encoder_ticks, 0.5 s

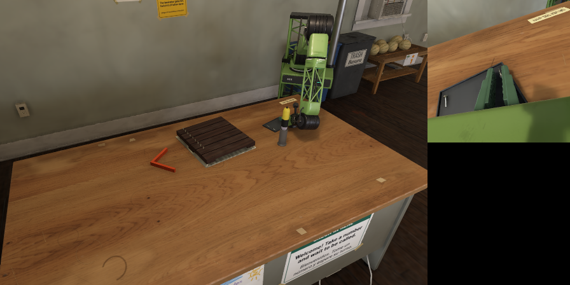R joints -7 58 99 -32 87 -13, 722 -51 14, -69 -61 -39, -66 75 0, 14. Torso joints 570. Base. Camera 2298 62 876, -79 -26 -56, -31 95 -1
1973,2712,3169,1687,3033,1901,14,570,0,0,2048

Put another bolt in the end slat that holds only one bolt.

1975,2713,3165,1684,3034,1899,13,569,0,0,2048
